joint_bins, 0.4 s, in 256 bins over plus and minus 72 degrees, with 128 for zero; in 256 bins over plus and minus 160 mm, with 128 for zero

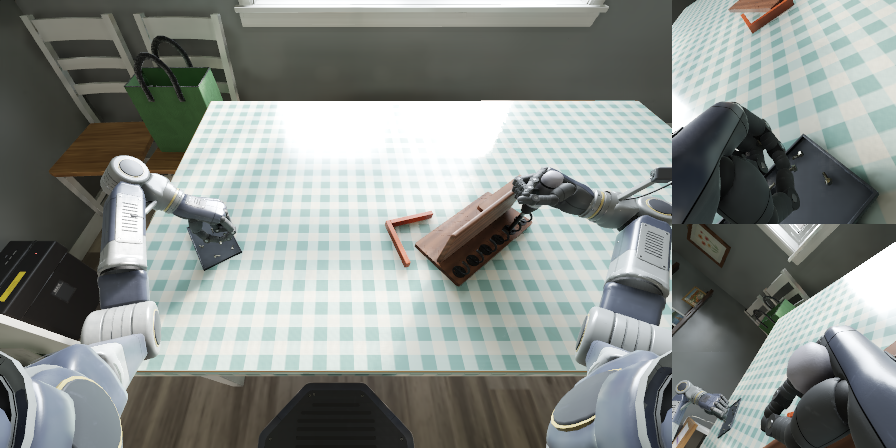R joints 56 54 -28 36 110 -105 -6, 508 -374 179, -20 98 -4, 98 20 2, 0, tips 15 22 124, 21 27 114, 7 42 76, -10 38 74, -22 37 73. L joints 38 44 -23 60 60 -110 -81, 487 279 20, -15 -12 -98, -19 98 -9, 0, tips 18 -38 106, 20 -51 108, 7 -44 66, -10 -41 59, -21 -40 54. Torso joints 504. Base. Head 0 53. Camera 108 -1 596, 60 0 -80, 0 -100 0

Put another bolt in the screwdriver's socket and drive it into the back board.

128 128 128 128 128 128 128 0 128 128 128 128 128 128 128 128 128 128 128 128 128 128 128 128 128 128 128 128 128 128 0 128 128 128 128 128 128 128 128 128 128 128 128 128 128 128 128 128 128 128 128 128
